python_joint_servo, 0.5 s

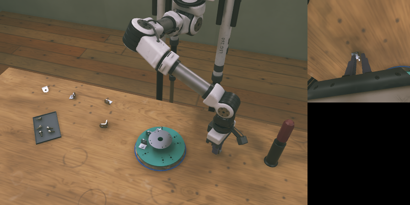R joints 21 109 -109 105 -76 67 10, 675 231 25, 0 0 -100, 93 -37 0, 16. Torso joints 554. Base. Camera 1332 214 869, -68 -23 -70, -31 95 -1
arm.servo_j([0.364, 1.894, -1.902, 1.838, -1.327, 1.178, 0.183])
arm.gripper.move(0.016)
torso.move(0.554)
base.move(0.000, 0.000, 0.000)

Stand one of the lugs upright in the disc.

arm.servo_j([0.364, 1.894, -1.901, 1.837, -1.326, 1.178, 0.182])
arm.gripper.move(0.003)
